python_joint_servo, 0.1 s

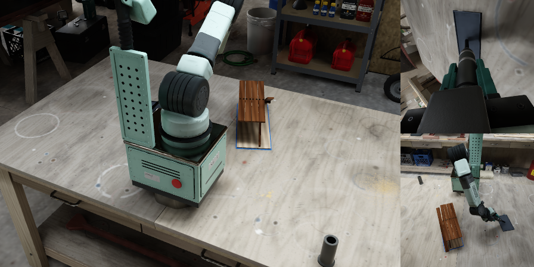R joints -1 60 22 96 40 43 -45, 418 254 116, -30 65 -70, 30 -64 -71, 31. Camera -927 -554 1003, 72 37 -58, 45 -89 -1
arm.servo_j([-0.013, 1.041, 0.377, 1.684, 0.692, 0.752, -0.782])
arm.gripper.move(0.031)

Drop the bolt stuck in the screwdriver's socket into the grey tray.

arm.servo_j([-0.012, 1.043, 0.375, 1.684, 0.690, 0.748, -0.784])
arm.gripper.move(0.000)
